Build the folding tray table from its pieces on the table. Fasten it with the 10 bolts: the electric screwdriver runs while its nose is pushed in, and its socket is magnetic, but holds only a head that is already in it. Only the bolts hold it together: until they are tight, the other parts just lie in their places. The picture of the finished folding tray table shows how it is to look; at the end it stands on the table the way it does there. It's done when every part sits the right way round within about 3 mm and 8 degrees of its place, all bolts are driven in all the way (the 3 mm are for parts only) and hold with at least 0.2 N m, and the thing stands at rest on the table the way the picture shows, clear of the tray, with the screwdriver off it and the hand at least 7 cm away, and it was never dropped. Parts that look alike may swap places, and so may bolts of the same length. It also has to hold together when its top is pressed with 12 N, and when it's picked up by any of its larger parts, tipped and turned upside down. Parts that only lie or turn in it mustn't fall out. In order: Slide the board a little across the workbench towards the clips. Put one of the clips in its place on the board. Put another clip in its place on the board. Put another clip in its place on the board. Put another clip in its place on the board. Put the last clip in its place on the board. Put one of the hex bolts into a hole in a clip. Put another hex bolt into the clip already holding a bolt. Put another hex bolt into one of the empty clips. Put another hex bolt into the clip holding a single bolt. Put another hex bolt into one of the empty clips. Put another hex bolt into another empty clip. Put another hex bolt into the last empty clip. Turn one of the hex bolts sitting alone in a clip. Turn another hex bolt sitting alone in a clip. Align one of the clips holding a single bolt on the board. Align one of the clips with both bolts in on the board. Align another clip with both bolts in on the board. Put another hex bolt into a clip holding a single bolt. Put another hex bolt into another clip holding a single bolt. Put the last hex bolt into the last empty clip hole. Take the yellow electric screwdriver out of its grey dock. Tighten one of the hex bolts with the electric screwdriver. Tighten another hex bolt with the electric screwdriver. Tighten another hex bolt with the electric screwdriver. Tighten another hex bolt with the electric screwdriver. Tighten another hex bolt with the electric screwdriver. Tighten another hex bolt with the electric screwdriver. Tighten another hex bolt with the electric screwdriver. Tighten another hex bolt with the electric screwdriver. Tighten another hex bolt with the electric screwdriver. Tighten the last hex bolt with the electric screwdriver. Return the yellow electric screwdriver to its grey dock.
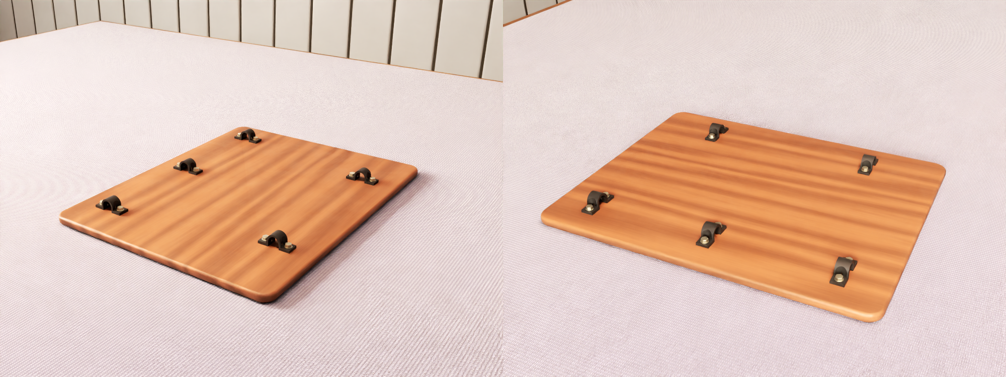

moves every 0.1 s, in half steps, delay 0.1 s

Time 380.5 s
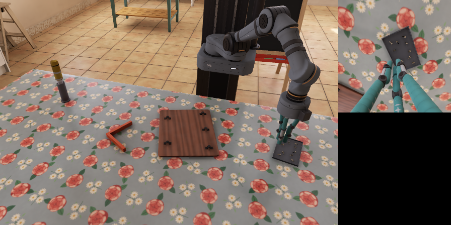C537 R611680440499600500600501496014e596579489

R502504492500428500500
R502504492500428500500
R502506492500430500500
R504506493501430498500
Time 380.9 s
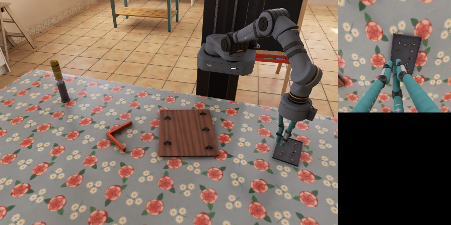C537 R611681438499600500588501548014e595581488

R504504493501430498500
R505502491500430500500
R504504493500430500500
R504504493500432500500
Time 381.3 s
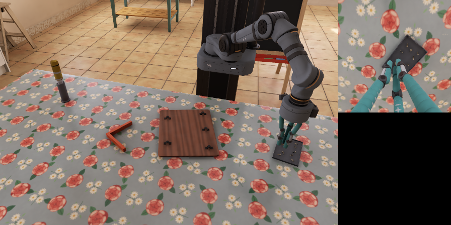C537 R612682437499600500552500586014e594583486

R502502492500440500500
R504500493500450500500
R504502495500460500500
R501502496500470500500
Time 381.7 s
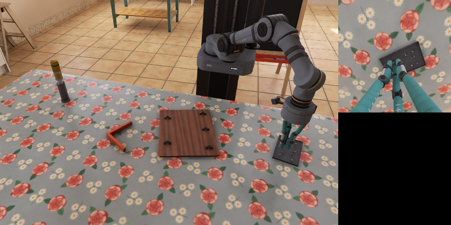C537 R613682435499600500512500599014e594585485

R499500497500482500500
hold
hold
hold
